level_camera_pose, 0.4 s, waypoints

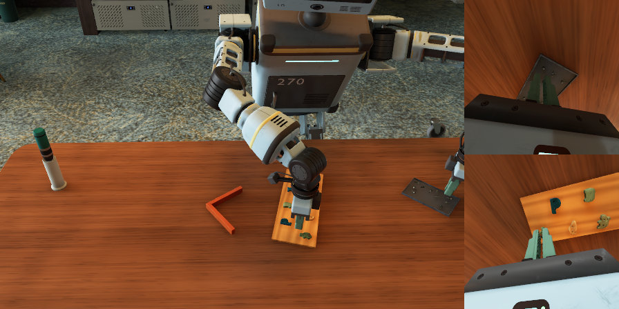R 182 834 736, 0 100 0, 24 0 97, 6. L 667 856 888, -8 100 3, -45 -1 -89, 8. Base. Camera 893, 0 63 78, 100 0 0
R546708434500600500524500597006 L667714472492600503455499411008 B500500500

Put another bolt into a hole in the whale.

R546709434500600500524500597000 L667715472492600504455500411009
